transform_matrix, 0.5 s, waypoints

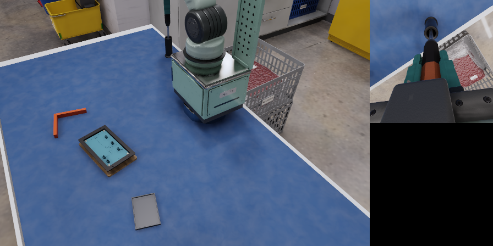R -77 -480 1016, 1 0 -100, -43 -90 -1, 27. Camera 574 795 1602, -37 -62 -69, -86 51 0
matrix: 0.902 -0.431 0.010 -0.077 -0.431 -0.902 0.001 -0.480 0.009 -0.006 -1.000 1.016; gripper: 0.027

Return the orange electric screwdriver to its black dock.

matrix: 0.902 -0.432 0.010 -0.076 -0.432 -0.902 0.000 -0.480 0.009 -0.004 -1.000 0.957; gripper: 0.000
